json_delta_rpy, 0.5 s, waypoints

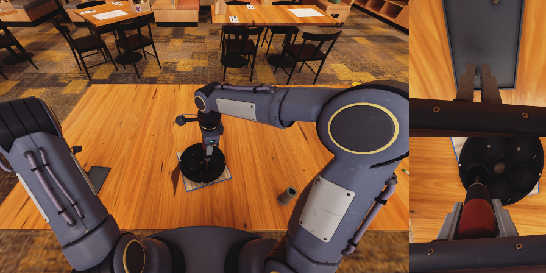R 412 -10 229, 0 2 -100, 99 17 0, 37. L 356 525 34, 0 -1 -100, -24 -97 1, 8. Base. Head 0 50. Camera 50 2 729, 64 0 -77, 0 -100 0

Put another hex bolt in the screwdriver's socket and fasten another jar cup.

{"right": {"position": {"x": -1.8, "y": 0.8, "z": -24.4}, "rotation": {"roll": -0.3, "pitch": 0.3, "yaw": 0.2}, "grip": 0.01}, "left": {"position": {"x": -1.6, "y": 2.7, "z": -19.6}, "grip": 0.08}, "base": {"forward": 0.3, "left": 0.1, "turn_left": 0.0}}
